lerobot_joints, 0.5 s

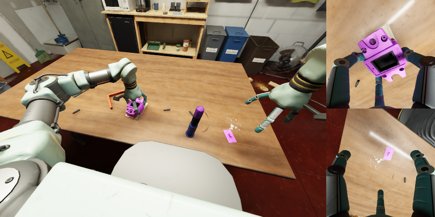R joints 109 61 -99 113 -117 115 103, 433 -325 190, -1 0 -100, 0 100 0, 142, tips 0 -82 147, 71 41 147, -71 41 147. L joints 76 50 -79 106 -135 112 99, 479 260 54, 0 -1 -100, 17 98 -1, 78, tips 0 59 146, 33 -26 146, -32 -25 146. Torso joints 280. Base. Camera 100 16 549, 61 14 -78, 22 -98 0
{"right_j1.pos": 108.6, "right_j2.pos": 61.3, "right_j3.pos": -98.5, "right_j4.pos": 112.8, "right_j5.pos": -116.9, "right_j6.pos": 114.9, "right_j7.pos": 103.2, "right_grip.pos": 100, "right_thumb_x.pos": 0.0, "right_thumb_y.pos": -81.8, "right_thumb_z.pos": 146.7, "right_index_x.pos": 70.7, "right_index_y.pos": 40.7, "right_index_z.pos": 146.7, "right_middle_x.pos": -70.8, "right_middle_y.pos": 40.7, "right_middle_z.pos": 146.7, "left_j1.pos": 75.5, "left_j2.pos": 49.5, "left_j3.pos": -79.0, "left_j4.pos": 105.9, "left_j5.pos": -135.2, "left_j6.pos": 112.2, "left_j7.pos": 98.7, "left_grip.pos": 55, "left_thumb_x.pos": 0.0, "left_thumb_y.pos": 58.6, "left_thumb_z.pos": 146.3, "left_index_x.pos": 32.9, "left_index_y.pos": -25.7, "left_index_z.pos": 146.5, "left_middle_x.pos": -32.4, "left_middle_y.pos": -25.0, "left_middle_z.pos": 146.4, "t1.pos": 279.6, "forward.pos": 0.0, "left.pos": 0.0, "turn_left.pos": 0.0}

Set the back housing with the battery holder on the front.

{"right_j1.pos": 108.6, "right_j2.pos": 61.3, "right_j3.pos": -98.6, "right_j4.pos": 112.8, "right_j5.pos": -117.0, "right_j6.pos": 115.0, "right_j7.pos": 103.2, "right_grip.pos": 100, "right_thumb_x.pos": 0.0, "right_thumb_y.pos": -81.8, "right_thumb_z.pos": 146.7, "right_index_x.pos": 70.7, "right_index_y.pos": 40.7, "right_index_z.pos": 146.7, "right_middle_x.pos": -70.7, "right_middle_y.pos": 40.7, "right_middle_z.pos": 146.8, "left_j1.pos": 74.7, "left_j2.pos": 49.5, "left_j3.pos": -79.0, "left_j4.pos": 105.4, "left_j5.pos": -135.5, "left_j6.pos": 111.4, "left_j7.pos": 98.6, "left_grip.pos": 44, "left_thumb_x.pos": -2.0, "left_thumb_y.pos": 44.6, "left_thumb_z.pos": 146.3, "left_index_x.pos": 7.7, "left_index_y.pos": -13.4, "left_index_z.pos": 137.5, "left_middle_x.pos": -7.7, "left_middle_y.pos": -15.6, "left_middle_z.pos": 138.4, "t1.pos": 279.6, "forward.pos": 0.0, "left.pos": 0.1, "turn_left.pos": 0.0}
